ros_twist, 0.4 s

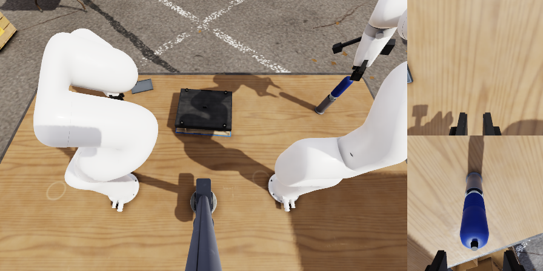R 446 -587 268, -11 -23 -97, 88 -48 1, 55. L 420 364 152, 1 0 -100, -100 -10 -1, 15. Head 0 63. Camera -97 0 788, 45 0 -89, 0 -100 0

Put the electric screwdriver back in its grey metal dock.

right_twist: {linear: {x: -0.002, y: 0.003, z: 0.013}, angular: {x: 0.00, y: 0.00, z: 0.00}}
right_gripper: {position: 0.055}
left_twist: {linear: {x: 0.000, y: 0.000, z: 0.000}, angular: {x: 0.00, y: 0.00, z: 0.00}}
left_gripper: {position: 0.015}
head: {pan: 0.00, tilt: 0.00}
